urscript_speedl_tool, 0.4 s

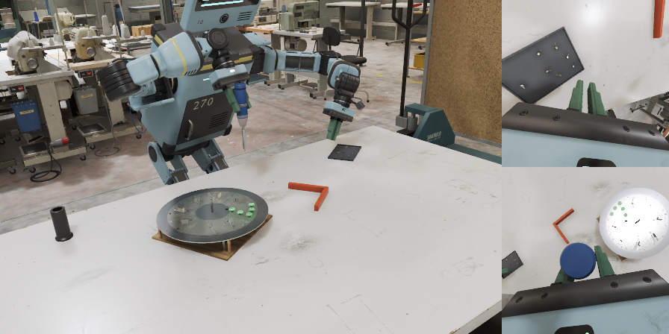R -47 358 1306, 34 87 -37, -74 1 -67, 34. L 270 570 1586, -33 89 -32, -82 -44 -37, 10. Base. Camera 645, -2 39 92, 100 6 0

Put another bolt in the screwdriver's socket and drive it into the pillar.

speedl(in_tool([-0.033, 0.224, 0.015, 0.00, 0.00, 0.00]), a=5) # right
rq_move(255) # right
speedl(in_tool([-0.057, -0.166, -0.052, 0.91, -0.03, -1.05]), a=5) # left
rq_move(233) # left
set_base([0.000, 0.000, 0.000])
